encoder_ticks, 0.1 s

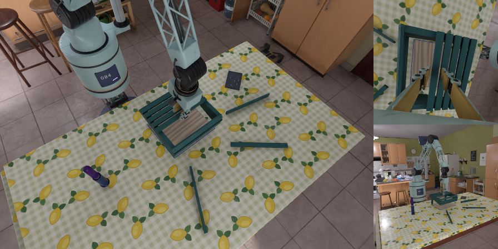R joints -16 41 119 4 32 -81, 605 176 207, -20 -2 -98, -98 -6 20, 38. Torso joints 231. Base. Camera 1074 -116 1050, -40 29 -87, 58 82 0
1868,2511,3397,2093,2412,1123,38,231,0,0,2048

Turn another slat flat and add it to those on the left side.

1855,2496,3390,2087,2430,1142,38,232,0,0,2048
